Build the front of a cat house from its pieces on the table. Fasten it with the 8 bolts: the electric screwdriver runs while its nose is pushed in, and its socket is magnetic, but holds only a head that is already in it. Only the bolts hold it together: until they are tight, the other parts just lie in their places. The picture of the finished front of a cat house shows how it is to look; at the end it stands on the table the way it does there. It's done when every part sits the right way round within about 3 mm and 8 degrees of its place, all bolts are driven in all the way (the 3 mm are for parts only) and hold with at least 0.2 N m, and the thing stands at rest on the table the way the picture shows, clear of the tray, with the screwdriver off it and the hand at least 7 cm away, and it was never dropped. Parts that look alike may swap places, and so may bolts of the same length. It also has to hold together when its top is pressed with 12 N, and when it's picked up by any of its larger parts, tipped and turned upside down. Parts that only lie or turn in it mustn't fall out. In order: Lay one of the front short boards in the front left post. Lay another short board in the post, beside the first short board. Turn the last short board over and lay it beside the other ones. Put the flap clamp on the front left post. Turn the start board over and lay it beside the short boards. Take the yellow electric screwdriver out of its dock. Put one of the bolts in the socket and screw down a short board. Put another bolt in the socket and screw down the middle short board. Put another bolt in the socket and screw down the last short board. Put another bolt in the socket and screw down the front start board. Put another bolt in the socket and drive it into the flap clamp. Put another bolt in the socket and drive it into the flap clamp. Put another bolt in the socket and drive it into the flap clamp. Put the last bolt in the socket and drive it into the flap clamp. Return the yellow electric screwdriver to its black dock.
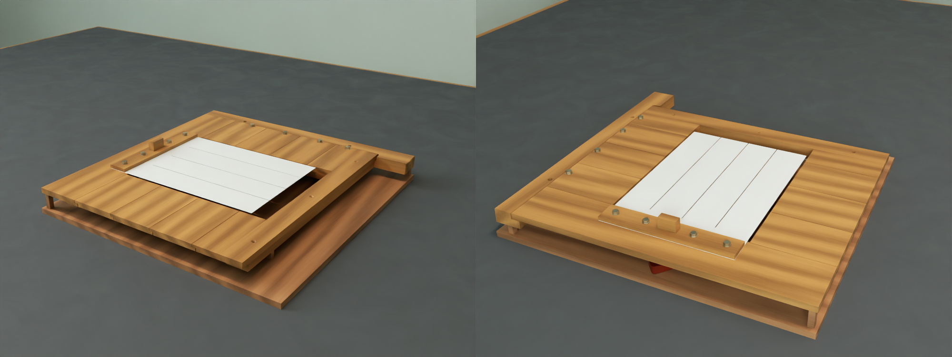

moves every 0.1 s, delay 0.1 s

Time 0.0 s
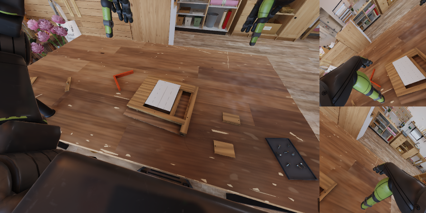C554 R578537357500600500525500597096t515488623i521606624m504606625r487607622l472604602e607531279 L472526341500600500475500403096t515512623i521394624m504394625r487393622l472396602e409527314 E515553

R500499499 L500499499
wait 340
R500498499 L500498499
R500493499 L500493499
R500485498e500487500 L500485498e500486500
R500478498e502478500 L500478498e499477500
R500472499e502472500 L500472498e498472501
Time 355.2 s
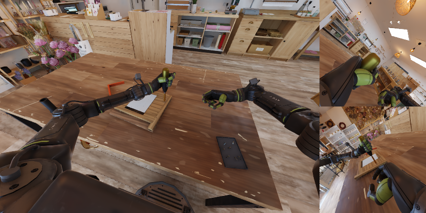C547 R559599345425543449443499582005t517532607i518562608m506543574r490540566l479539559e605562278 L523578374597492479481518404000t537435602i520465572m505467572r491471569l479472567e414583314 E517547

Rt500501500i500499500 L500471498m500490480
R500499497501498499500t500501499 L500468498
R500499496502497498500t500504498i500496498m500500498r500500498l500500498 L500474498
R500500494504494497500t501505498i501495498m500500497r500500497 L500485499
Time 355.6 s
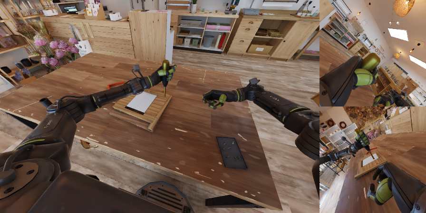C547 R559599345427544448442499581004t517533606i518561608m506543574r490540566l479539559e604562279 L523568374597492479481518404000t537435602i520465572m505467572r491471569l480472567e412578315 E517547

R501501491507490496500m500500497r500500497l501500497 L500494499
R501502490509487495500t500502499m500500497r500500497
R501502489510486494500t500501500m500500497r500500497l501501498 Ll499488481
R500502488510486494500t500501500i500499500m500500497r500500497l500500498
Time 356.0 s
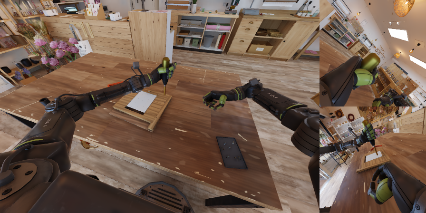C547 R560601341438554443430495571000t518538604i519557606m506543570r490540562l479539556e602561280 L523566374597492479481518404000t537435602i520465572m505467572r491471569l480472567e412576315 E517547

R501501488510485494500t500502500i500498500m500500497r500500497l500500498
R501502487510484494500i500498500m500500497r500501497l500500498
R501503487510484495500t500502500i500498500m500500497r500501497l500501498
R501503487510484496500t499497502i499502502m500498505r500500503l500499502 Lt497491495
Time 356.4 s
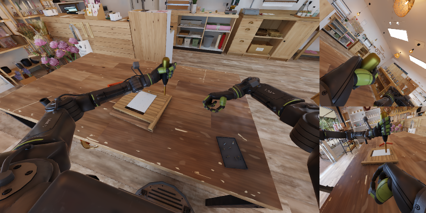C547 R561603337456567440415492553000t518540604i519555606m506543566r490541559l479540554e600559282 L523566374597492479481518404000t537435602i520465572m505467572r491471569l480472568e412576315 E517547

R501503487509484496500m500500504l500499503
R501503487509484496500m500500504
R501503486509484496500m500500502r500500502l500500502 Ll498489481
R501502487509484497500m500500502r500500502 Lr498487478
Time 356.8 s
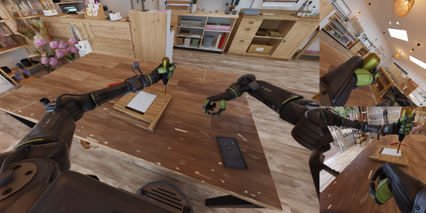C547 R562605332475578442405492530000t517537606i518557608m506543570r490540562l478539556e600556283 L523566374597492479481518404000t536435603i520465572m505467572r491471569l480472568e412576315 E517547

R501502487508484497500m500500502r500500502l500500502
R501503487508483497500m500500502r500500502 Lt497490494
R502503487508483498500m500500502r500500502l500500502
R502503487508483499500m500501502r500500502
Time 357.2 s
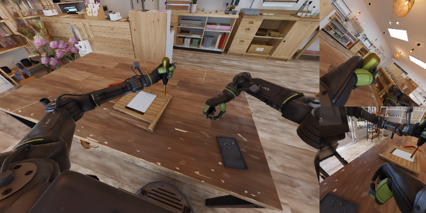C547 R564607327492585448400494505000t517536606i518557608m506542572r490540565l478539558e601554282 L523566374597492479481518404000t536435603i520465572m505467572r491471569l479472567e412576315 E517547

R501503486507483499500 Lt497490493
R501503486507482498500
R502503486507482499500m500501501l501500500e500492500
R502503487506482499500
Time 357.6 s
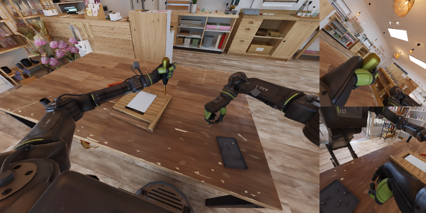C547 R565609322507590458402497478000t517536606i518557608m506543574r490540566l478539559e602551281 L523566374597492479481518404000t536435602i520465572m505467572r491471569l479472567e412576315 E517547

R502504486506482499500
R502503487505482500500 Ll499488481
R503504487505483500500
R503504487505482500500 Lr499487478
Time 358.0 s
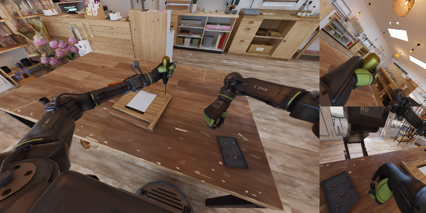C547 R566610317517593469412500453000t517536606i518557608m506543574r490540566l479539559e603547280 L523564374597492479481518404000t536435602i520465572m505467572r491471569l480472568e412575316 E517547

R503504486504482500500 Lm500490481
R502503486504482501500
R502503486504481501500
R503504487503481501500
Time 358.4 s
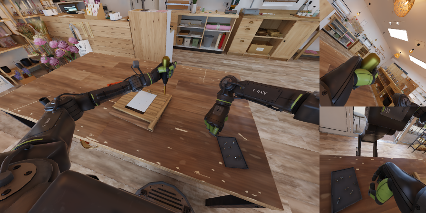C547 R568612312523595481428504431000t517536606i518557608m506543574r490540566l479539559e605546279 L523565374597492479481518404000t536435602i520465572m506467572r491471569l480472568e412575315 E517547

R503504487502481501500
R503504486502482501500
R503504486502482501500 Ll498489481
R503504487502482501500
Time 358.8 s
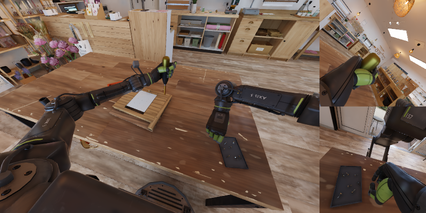C547 R569615307526596491450506414000t517536606i518557608m506543574r490540566l479539559e606545278 L523565374597492479481518404000t536435602i520465572m506467572r491471569l480472568e412575315 E517547

R503504487501482502500
R504504487500481502500
R504504487500481501500 Lm499490481
R503503487500481501500
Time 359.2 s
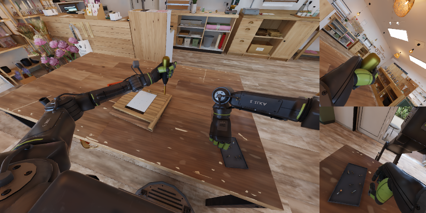C547 R571617303525597500476506403000t517536606i518557608m506543574r490540566l479539559e608545277 L523565374597492479481518404000t536435602i520465572m506467572r491471569l479472567e412575316 E517547

R503503487499481502500
R504504487499482502500
R504505487499482502500
R504504487498481501500e501498500 Ll499488481
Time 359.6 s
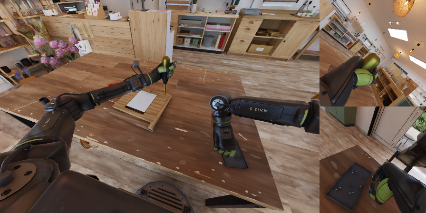C547 R572619298522597506503505400000t517536606i518557608m506543574r490540566l479539559e609545275 L523565374597492479481518404000t536435602i520465572m505467572r491471569l479472567e412575316 E517547

R503504488498481501500
R503504489498482502500
R503506487497483502500
R503505489498485501500
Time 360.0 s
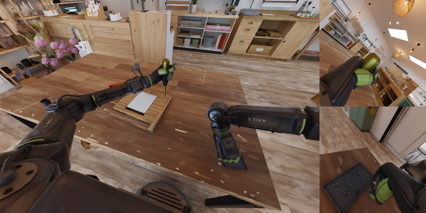C547 R573624293517598508530502405000t517536606i518557608m506543574r490540566l479539559e610548275 L523567374597492479481518404000t536435602i520465572m505467572r491471569l480472568e412577315 E517547

R503508492498488500500 Lm500490481
R502509495499492500500
R501508497 Li501493480
R500505498500499500500 Lt498491494l498489481
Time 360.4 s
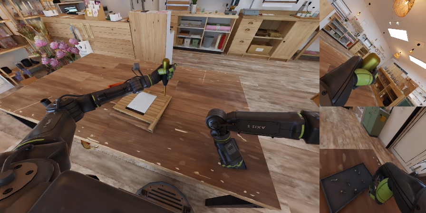C547 R574627291516598508545500411000t517536606i518557608m506543574r490540566l479539559e610549275 L523567374597492479481518404000t536435602i520465572m505467572r491471569l480472568e412577315 E517547

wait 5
Lr498487479
hold
hold
Ll499489481
hold
hold
hold
Lt497491495
hold
hold
R501500499
R504503501500501501500
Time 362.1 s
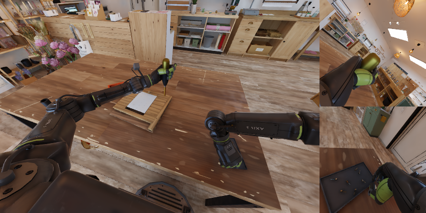C547 R574628290516598508545500411000t517536606i518557608m506543574r490540566l479539559e610550275 L523567374597492479481518404000t536435603i519465572m505467572r491471569l480472567e412577315 E517547

R508507503500502501500
R510510503500502500500
R509511503500502500500
R506509502
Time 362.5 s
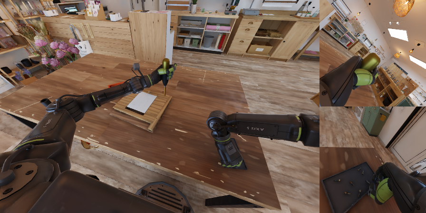C547 R577632292515599507543500410000t517536606i518557608m506543574r490540566l479539559e610552274 L523567374597492479481518404000t536435603i519465572m505467572r491471569l480472567e412577315 E517547

R503506500 Lt497490494
hold
Lt497490493r499487479
hold
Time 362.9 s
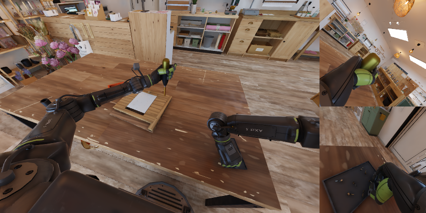C547 R579634292515599507542500409000t517536606i518557608m506543574r490540566l479539559e611553274 L523567374597492479481518404000t536435603i519465572m505467572r491471569l480472567e412577315 E517547

hold
Re501509498
hold
R500501499
hold
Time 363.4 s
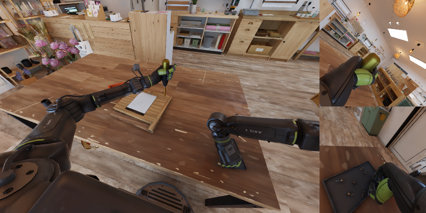C547 R579635293515599507542500409000t517536606i518557608m506543574r490540566l479539559e611556273 L523568374597492479481518404000t536435602i519465572m505467572r491471569l480472567e412577315 E517547

R500501499
hold
R500501498
hold
hold
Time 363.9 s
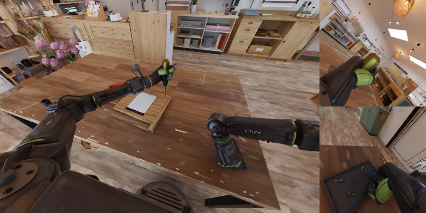C547 R579636292515599507542500409000t517537606i518557608m506543574r490540566l479539559e611557273 L523568374597492479481518404000t536435602i519465572m505467572r491471569l480472567e412577315 E517547

R500501499t500504500i500495500 Lt498491494
hold
hold
Rt500503500i500497500 Li501493481
Rt500500499i500499499r500500499
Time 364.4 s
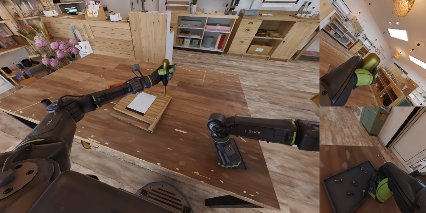C547 R579636293515599507542500409000t517540606i519553608m506543574r490540566l479539559e611557273 L523568374597492479481518404000t536435602i519465572m505467572r491471569l480472567e412577315 E517547

Rt501502498i501496498m500500497r500500497l500500498
Rt501503498
R500500499m500500497r500500497l501500497
Rm500500497r500500497
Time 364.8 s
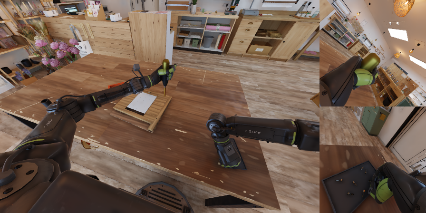C547 R578636292515599507542500409000t518540605i519553607m507544572r490540564l479539558e611557273 L523568374597492479481518404000t536435602i519465572m505467572r491471569l480472567e412577315 E517547

Rm500500497r500500497l501500498e503516495
Rm500500497r500500497l500500498
Rm500500497r500500497l500500498 Lt497491495
Rm500500497l500500498
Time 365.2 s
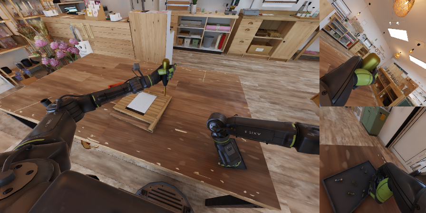C547 R578635292515599507542500409000t518539606i519552607m507544568r490540561l480539555e612560272 L523567374597492479481518404000t536435602i519465572m505467572r491471569l480472567e412577315 E517547

Rm500500497r500501497l500501498
Rm500500497
Rm500501498l500501499 Lr498487478
Rm500501498r499501499l500501499 L501498498
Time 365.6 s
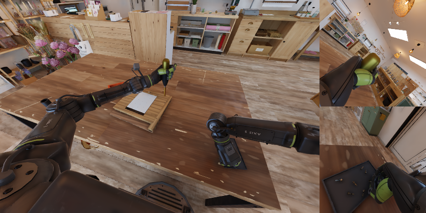C547 R578636292515599507542500409000t518539606i519552607m507544565r490541557l479540552e612560272 L523567374597492479481518404000t536435603i519465572m505467572r491471569l480472567e412577315 E517547

R500498499 L503495494500502501500i502493481
R500495499500501500500r500501499l500501499e499493502 L506490487500505501500
R499491500499502501500r500501499 L509483478501508501500
R498487501498504503500r500502499e499486502 L512477468501511501500
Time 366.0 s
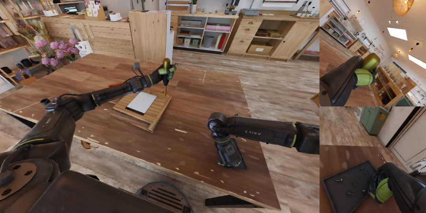C547 R578635292515599507542500409000t518540606i519552607m507545563r490542557l478541551e612559272 L524566372597492476477518404000t536435603i520465572m505467572r491471569l480472567e412575316 E517547

R496486503497508506500e499484502 L514473462500513501500t497491494
R494487505496511508500e498485503 L514470459500515501500
R492488505494513509500 L513471458500515501500
R491487506494514509500 L512468458501515501500t498491494
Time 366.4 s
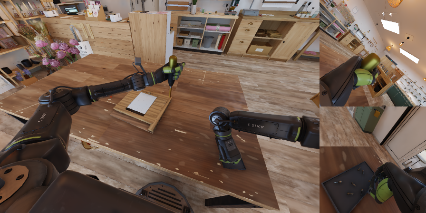C547 R576631294508600501532498405000t518540606i519552607m507545563r490543556l478542551e612554273 L530557357590491458460518410000t536435602i520465572m505467572r491471569l480472567e411566318 E517547

R492488505494515510500 L511470458501516501500
R492489505493515510500 L510470458501516501500r499487479
R492489505493515509500 L508469458501515501500
R491490506493514508500 L507468457501515501500
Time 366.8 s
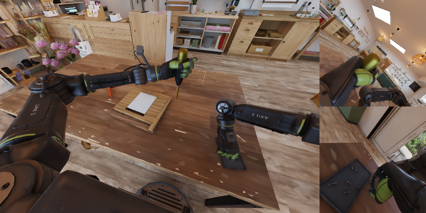C547 R572626296493599491511492401000t518540606i519552607m507545563r490543556l478542551e612555272 L534545338579491439441518421000t537435602i520465572m505467572r491471569l480472567e412555320 E517547

R492491505492514507500 L505468457501516501500
R492491505492514507500 L504469457501516500500
R492491505491515507500 L502471460500516500500
R491491505491515506500 L501473464500514501500i501493481
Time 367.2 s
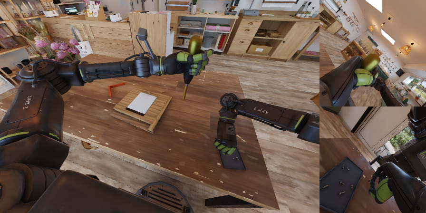C547 R568622298479596483492480402000t518540606i519552607m507545563r490543556l478542551e612557272 L536532319563492423425518437000t537435602i520465572m505467572r491471569l480472567e415544321 E517547

R491491505491515506500 L500479473501510501500
R492491505490515506500 L499486482501506500500
R492492505490515506500 L499494492501503500500t497491494
R491492505490514505500 L499497497
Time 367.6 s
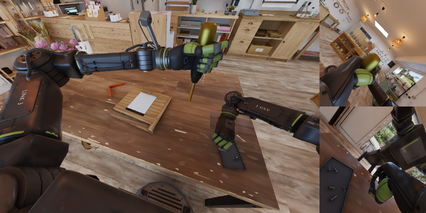C547 R563619301466591475473465410000t518540606i519552607m507545563r490543556l478542551e611560273 L535524308550491414416518449000t537435602i520465572m505467572r491471569l480472567e417538321 E517547

R491492504489514504500
R492493504489514504500
R492493504489514505500
R492493504488514505500 L500498499501500500500
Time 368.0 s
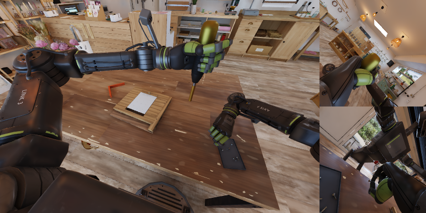C547 R559615303454583470458449425000t518540606i519552607m507545563r490543556l478542551e611564273 L535523307549491413415518450000t536435602i520465572m505467572r491471569l480472567e417537321 E517547

R492492504488513504500
R492492505487513504500
R491493504487513504500 Lt497491495
R491493504487513504500e503505498
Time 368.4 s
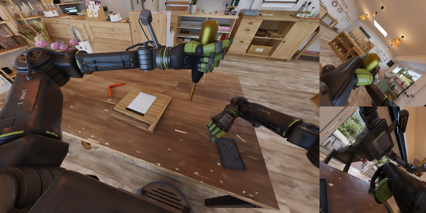C547 R555612305442574465449434445000t518540606i519552607m507545563r490543556l478542551e611567272 L535523307549491413415518450000t536435602i520465572m505467572r491471569l480472567e418538321 E517547

R492493503487512503500
R492494504487512503500
R491493504487512504500e502511493
R491494504486511504500
